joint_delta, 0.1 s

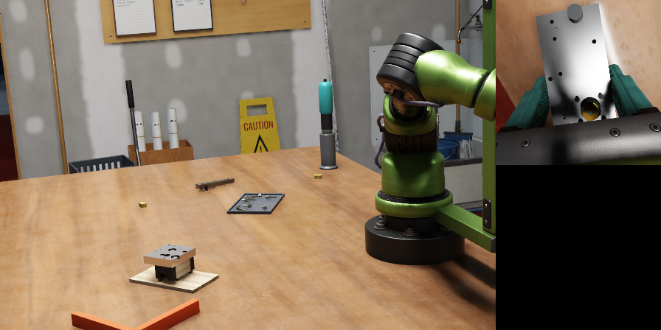R joints -60 63 64 88 -95 70 -135, -62 534 29, 5 26 -96, 98 -21 -1, 72. Camera 561 1185 455, -22 -95 -22, -97 24 -7

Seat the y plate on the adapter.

R504500512498494515493490
